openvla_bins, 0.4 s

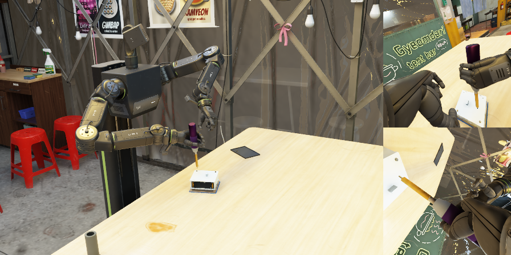R 46 77 1766, 81 41 -41, 56 -38 74, 0, tips 11 40 100, 17 40 104, 3 37 101, -10 38 102, -23 41 92. L 61 17 1851, -19 98 6, -60 -16 78, 31, tips 13 -9 91, 13 -69 92, 6 -36 63, -8 -34 56, -18 -33 50. Base. Camera 837, -5 -95 -31

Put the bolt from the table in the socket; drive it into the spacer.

124 138 118 101 112 132 1 128 128 128 128 128 128 128 128 128 128 128 128 128 128 128 114 91 83 158 158 102 96 128 128 128 128 128 128 128 128 128 128 128 128 128 128 128 128 128 128
